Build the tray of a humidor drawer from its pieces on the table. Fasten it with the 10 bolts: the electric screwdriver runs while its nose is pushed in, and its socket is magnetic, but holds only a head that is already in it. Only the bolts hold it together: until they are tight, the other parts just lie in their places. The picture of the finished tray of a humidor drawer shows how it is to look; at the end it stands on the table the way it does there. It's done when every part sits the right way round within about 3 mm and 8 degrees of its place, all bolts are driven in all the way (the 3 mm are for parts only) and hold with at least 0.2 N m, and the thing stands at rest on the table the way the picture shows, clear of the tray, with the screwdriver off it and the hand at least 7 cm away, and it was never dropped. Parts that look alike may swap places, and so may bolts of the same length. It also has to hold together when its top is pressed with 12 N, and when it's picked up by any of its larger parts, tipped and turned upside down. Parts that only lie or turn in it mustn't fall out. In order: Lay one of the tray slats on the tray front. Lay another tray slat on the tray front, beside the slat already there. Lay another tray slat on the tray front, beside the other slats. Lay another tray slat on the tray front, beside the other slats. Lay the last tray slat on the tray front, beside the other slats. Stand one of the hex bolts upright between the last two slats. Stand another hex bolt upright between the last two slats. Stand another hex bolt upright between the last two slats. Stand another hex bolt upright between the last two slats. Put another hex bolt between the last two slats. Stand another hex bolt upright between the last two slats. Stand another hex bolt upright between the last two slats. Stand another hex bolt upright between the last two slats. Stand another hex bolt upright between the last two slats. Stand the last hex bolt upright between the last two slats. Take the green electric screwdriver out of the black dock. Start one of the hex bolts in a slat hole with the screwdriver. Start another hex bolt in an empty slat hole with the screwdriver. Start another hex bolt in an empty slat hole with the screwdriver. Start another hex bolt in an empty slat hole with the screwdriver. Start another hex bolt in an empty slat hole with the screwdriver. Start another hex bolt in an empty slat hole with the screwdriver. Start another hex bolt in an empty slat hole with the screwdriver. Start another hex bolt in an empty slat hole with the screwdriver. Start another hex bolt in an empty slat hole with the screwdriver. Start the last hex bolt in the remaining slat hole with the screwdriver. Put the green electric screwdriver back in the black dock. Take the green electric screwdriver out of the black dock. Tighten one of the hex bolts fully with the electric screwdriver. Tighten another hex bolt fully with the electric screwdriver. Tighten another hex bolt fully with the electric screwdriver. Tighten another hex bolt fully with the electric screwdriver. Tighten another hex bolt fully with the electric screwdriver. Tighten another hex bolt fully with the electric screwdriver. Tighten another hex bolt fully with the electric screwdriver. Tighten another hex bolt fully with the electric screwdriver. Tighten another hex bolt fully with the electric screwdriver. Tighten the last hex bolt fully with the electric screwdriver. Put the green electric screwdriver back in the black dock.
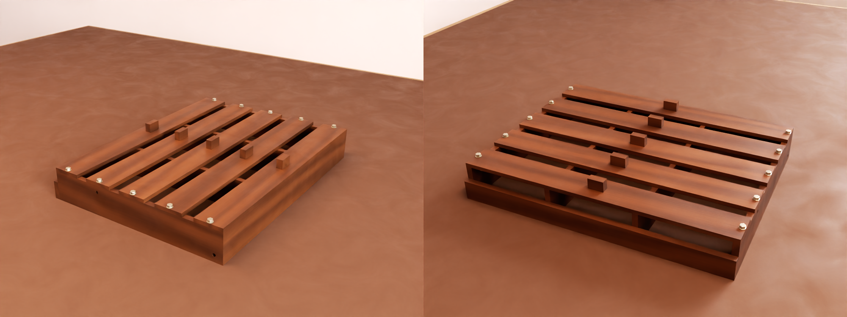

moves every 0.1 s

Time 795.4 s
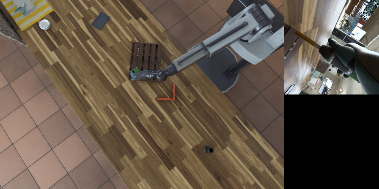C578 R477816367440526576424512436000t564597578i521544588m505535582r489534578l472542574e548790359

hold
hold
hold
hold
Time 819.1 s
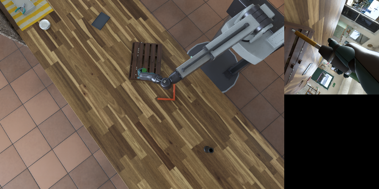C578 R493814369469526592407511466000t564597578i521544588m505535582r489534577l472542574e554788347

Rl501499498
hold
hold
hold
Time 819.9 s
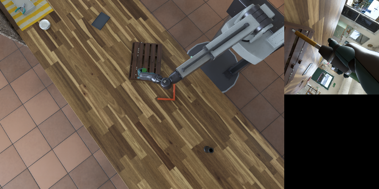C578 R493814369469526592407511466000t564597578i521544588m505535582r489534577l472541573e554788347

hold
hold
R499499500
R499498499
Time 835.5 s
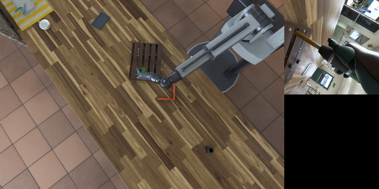C578 R492812369470526592407511466000t564597578i521544588m505534582r489534577l472541574e553787347

R491495515499504500500
R486494522500505499500
R482494529500507499500
R479495534500508500500
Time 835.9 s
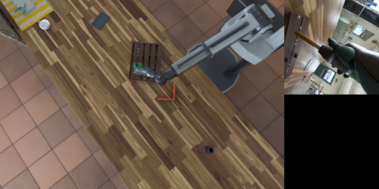C578 R486810379478526594404512474000t564597578i521544588m505534582r489534577l472541574e546785351

R479498534500508500500
R483502529499507500500
R489506517499505500500
R496509506
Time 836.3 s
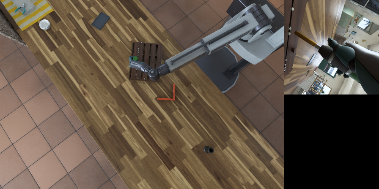C578 R480811390487527595402512483000t564597578i521544588m505534582r489534577l472541574e536786358

R500508500
hold
hold
R500499500
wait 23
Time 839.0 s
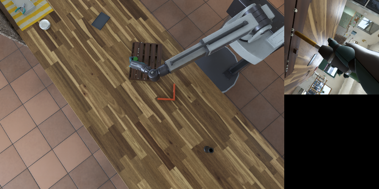C578 R481813389486527595402512483000t564597578i521544588m505534582r489534577l472541574e536788358

R498501500500497500500
R495504500500493500500
R495505500499490500500
R495505500499489500500
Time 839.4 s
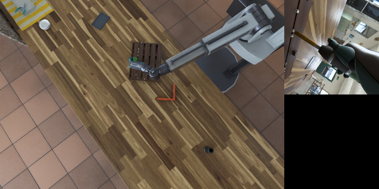C578 R479814389478526594404511475000t564597578i521544588m505534582r489534577l472541574e538789360

R497504500500492500500
R499503500
R500502500
R500502500
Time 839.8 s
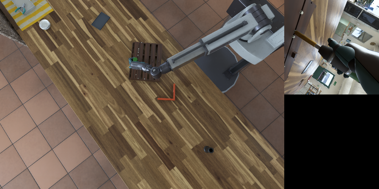C578 R478816389472526592406511468000t564597578i521544588m505534582r489534577l472541574e539790363

hold
hold
R499501499
hold
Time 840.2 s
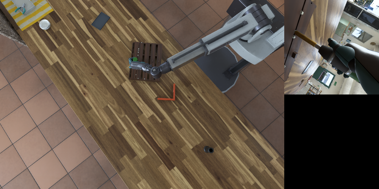C578 R478816389472526592406511468000t564597578i521544588m505534582r489534577l472541574e539790363

hold
hold
hold
hold
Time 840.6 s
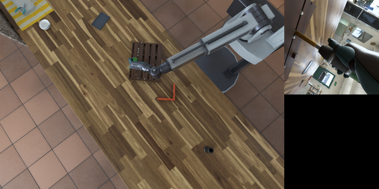C578 R478816389472526592406511468000t564597578i521544588m505534582r489534577l472541574e539790363

hold
hold
hold
hold
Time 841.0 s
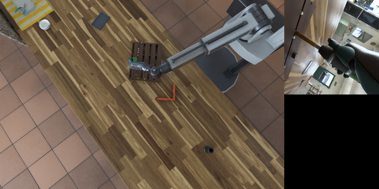C578 R478816389472527592406511468000t564597578i521544588m505534582r489534577l472541574e539790363

hold
hold
hold
hold
hold
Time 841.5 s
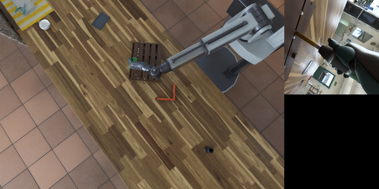C578 R478816389472527592406511468000t564597578i521544588m505534582r489534577l472541574e539790363

hold
hold
hold
hold
hold
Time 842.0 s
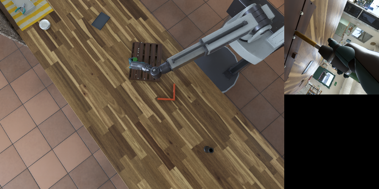C578 R478816389472527592406511468000t564597578i521544588m505534582r489534577l472541574e539790363

R500500500
R500499500
R499498500
R499497499
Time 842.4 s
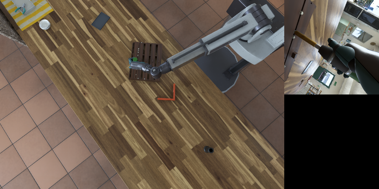C578 R478816389472526592406511468000t564597578i521544588m505534582r489534577l472541574e539790363

R500498499
hold
hold
R500500500
R500501500
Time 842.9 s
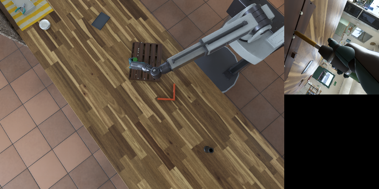C578 R478816389472526592406511468000t564597578i521544588m505534582r489534577l472541574e539790363

R500502500
hold
hold
hold
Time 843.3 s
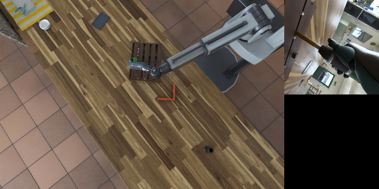C578 R478816389472526592406511468000t564597578i521544588m505534582r489534577l472541574e539791363

R500500500
hold
hold
hold
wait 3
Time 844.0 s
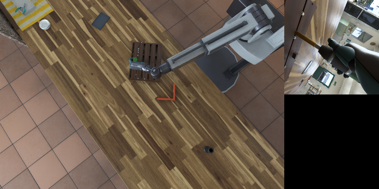C578 R478817389472526592406511468000t564597578i521544588m505534582r489534577l472541574e539791363

hold
hold
hold
hold
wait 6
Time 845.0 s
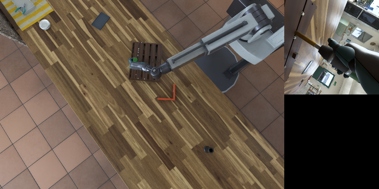C578 R478817389472526592406511468000t564597578i521544588m505534582r489534577l472541574e539791363

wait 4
R499500500
hold
R499500501
hold
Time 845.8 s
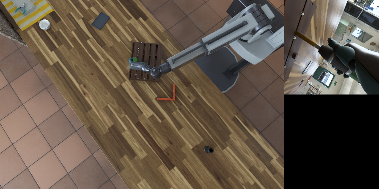C578 R478817389472526592406511468000t564597578i521544588m505534582r489534577l472541574e539791363

R500498500
R500494500
R500491500
R500490500
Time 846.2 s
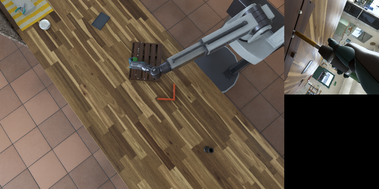C578 R478815389472526592406511468000t564597578i521544588m505534582r489534577l472541574e539789363

R500493500
hold
R500499500
hold
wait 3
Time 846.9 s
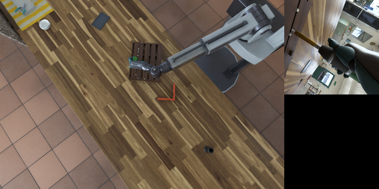C578 R478813389472526592406511468000t564597578i521544588m505534582r489534577l472541574e540788363

hold
hold
hold
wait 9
R502498498
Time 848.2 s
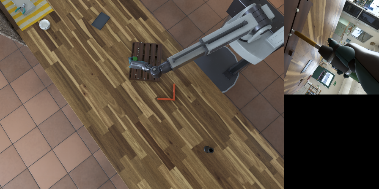C578 R478813389472526592406511468000t564597578i521544588m505534582r489534577l472541574e540788363

R504495496
R511493491
R518493486499499500500
R526493480
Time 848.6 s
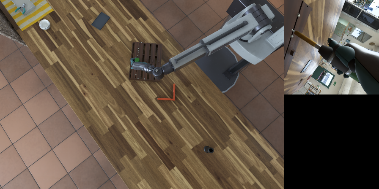C578 R482811386471526592406511467000t564597578i521544588m505534582r489534577l472541574e544786360

R532492475
R535493471500499499500
R537495470
R535499473
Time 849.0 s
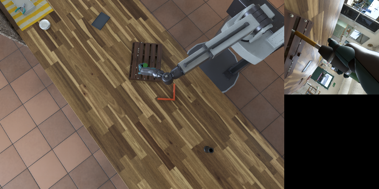C578 R497808374469526592407511466000t564597578i521544588m505534582r489534577l472541574e558783352

R530504478499500500500
R520508486
R509510494
R502509499
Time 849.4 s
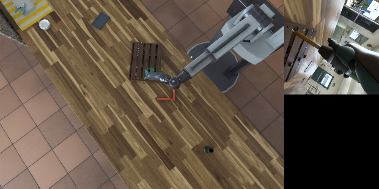C578 R506811368469526591407511465000t564597578i521544588m505534582r489534577l472541574e566786347

hold
hold
R499499500
hold
hold
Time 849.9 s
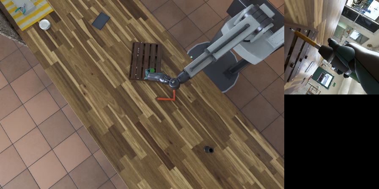C578 R506812368469526591407511466000t564597578i521544588m505534582r489534577l472541574e566787347

hold
hold
hold
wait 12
R499501500
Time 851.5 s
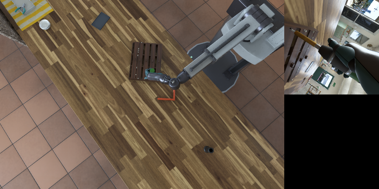C578 R506812368469526591407511466000t564597578i521544588m505534582r489534577l472541574e566787347

R499502499
R499503499
R499502500
R499501501
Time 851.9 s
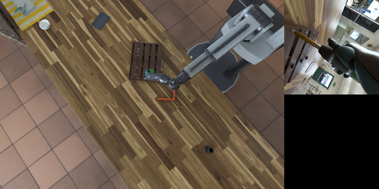C578 R506814367469526591407511466000t564597578i521544588m505534582r489534577l472541574e566788346

R500501501
hold
hold
hold
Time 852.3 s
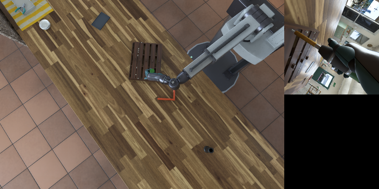C578 R506814368469526591407511466000t564597578i521544588m505534582r489534577l472541574e566788347

hold
hold
hold
hold
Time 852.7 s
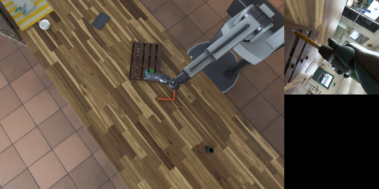C578 R506814368469526591407511466000t564597578i521544588m505534582r489534577l472541574e566788347

hold
hold
hold
hold
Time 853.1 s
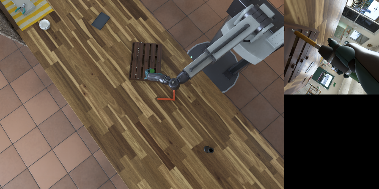C578 R506814368469526591407511466000t564597578i521544588m505534582r489534577l472541574e566788347

hold
hold
hold
hold
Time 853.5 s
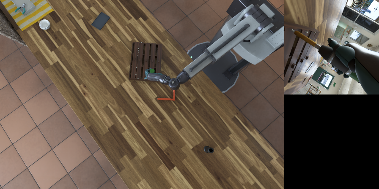C578 R506814368469526591407511466000t564597578i521544588m505534582r489534577l472541574e566788347

hold
hold
hold
hold
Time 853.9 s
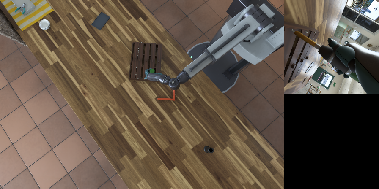C578 R506814368469526591407511466000t564597578i521544588m505534582r489534577l472541574e566788347

R500501500
hold
hold
hold
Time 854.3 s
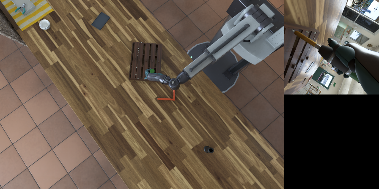C578 R506814368469526591407511466000t564597578i521544588m505534582r489534577l472541574e566788347

hold
hold
hold
hold
